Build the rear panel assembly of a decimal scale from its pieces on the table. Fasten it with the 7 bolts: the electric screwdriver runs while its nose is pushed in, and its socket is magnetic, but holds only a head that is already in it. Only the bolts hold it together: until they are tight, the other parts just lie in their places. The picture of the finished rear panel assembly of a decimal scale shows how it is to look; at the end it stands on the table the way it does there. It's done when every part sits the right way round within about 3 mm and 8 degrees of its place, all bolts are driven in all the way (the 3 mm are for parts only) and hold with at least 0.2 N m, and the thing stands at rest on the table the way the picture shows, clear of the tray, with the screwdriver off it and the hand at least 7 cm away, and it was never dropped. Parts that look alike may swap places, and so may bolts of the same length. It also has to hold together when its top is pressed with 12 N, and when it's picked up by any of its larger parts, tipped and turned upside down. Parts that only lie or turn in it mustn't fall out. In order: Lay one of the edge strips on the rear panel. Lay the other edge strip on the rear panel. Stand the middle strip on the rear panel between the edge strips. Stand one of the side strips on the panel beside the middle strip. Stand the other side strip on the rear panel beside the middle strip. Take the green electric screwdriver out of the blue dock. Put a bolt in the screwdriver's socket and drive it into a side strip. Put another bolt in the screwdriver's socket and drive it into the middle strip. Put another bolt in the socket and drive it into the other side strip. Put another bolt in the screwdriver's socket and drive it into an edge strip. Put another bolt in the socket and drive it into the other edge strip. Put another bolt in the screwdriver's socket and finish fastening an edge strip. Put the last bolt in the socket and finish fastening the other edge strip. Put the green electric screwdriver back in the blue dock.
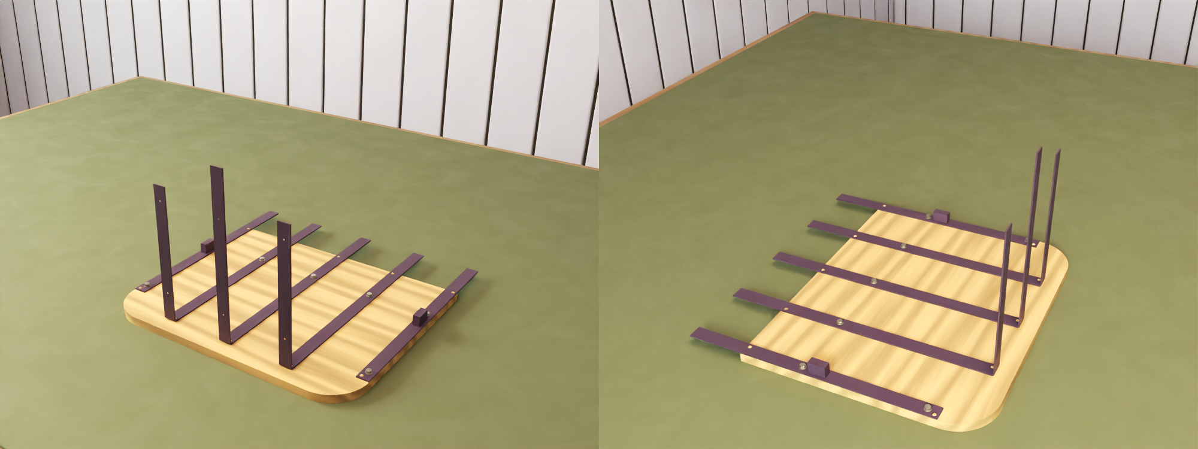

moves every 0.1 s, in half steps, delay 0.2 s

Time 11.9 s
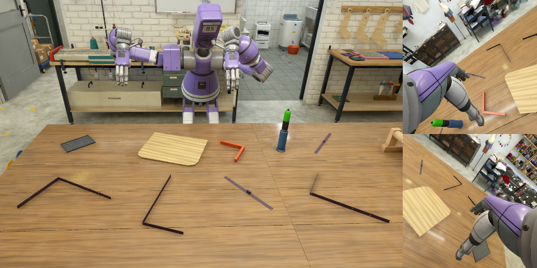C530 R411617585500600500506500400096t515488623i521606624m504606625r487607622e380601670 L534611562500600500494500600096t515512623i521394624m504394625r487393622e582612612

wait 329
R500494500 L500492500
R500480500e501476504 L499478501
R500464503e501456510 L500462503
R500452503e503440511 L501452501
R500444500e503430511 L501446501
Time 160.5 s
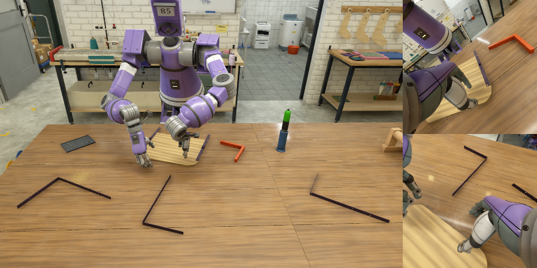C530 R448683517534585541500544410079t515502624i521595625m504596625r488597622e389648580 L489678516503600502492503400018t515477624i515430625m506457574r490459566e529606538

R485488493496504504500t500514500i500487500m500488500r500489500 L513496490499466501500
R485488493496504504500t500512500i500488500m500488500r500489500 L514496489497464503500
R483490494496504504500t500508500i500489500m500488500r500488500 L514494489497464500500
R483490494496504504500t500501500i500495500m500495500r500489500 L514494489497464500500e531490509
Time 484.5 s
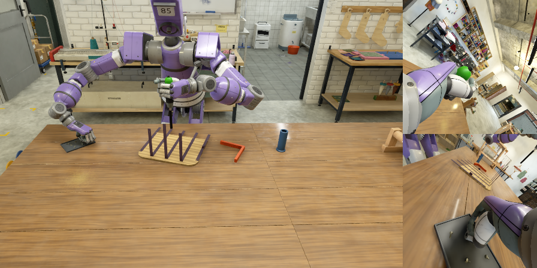C530 R357697560508600498598491484000t518539606i519551608m507543571r490540563e345622625 L458594506400498507507502600000t535436603i520462568m506463567r490466562e564629564

Rm500500497r500500497
Rm500500497r500501497 Lm500493492
Rm500500497
R499498501m500500497
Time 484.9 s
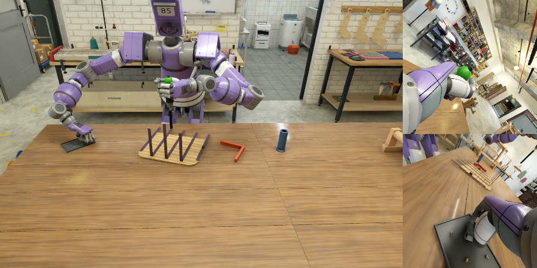C530 R357697560508600498598491484000t518539606i519551608m507544567r490540559e345622625 L458594506400498507507502600000t535436603i520462568m506463567r490466562e564629564

R499490501m500501498r500501499
R500484500 Lm499493492r499492490
R500482500r500501499
R500486500
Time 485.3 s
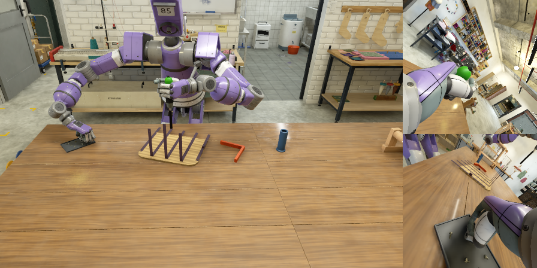C530 R357696560508600498598492484000t518539606i519551608m507544564r490542557e345621625 L458594506400498507507502600000t535436603i520462568m506463567r490466562e564629564

R500492500
hold
Lr500491490
hold
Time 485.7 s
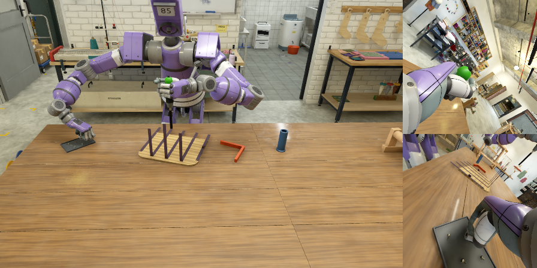C530 R357693560508600498598492484000t518539606i519551608m507545564r490543556e344619626 L458594506400498507507502600000t535436603i520462568m505463567r490466562e564629564

hold
hold
Lm501492493
Li500491489
hold
Lm500493492
Li501491489r499491491
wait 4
Lr499491492
hold
hold
Li502491489m499493492
hold
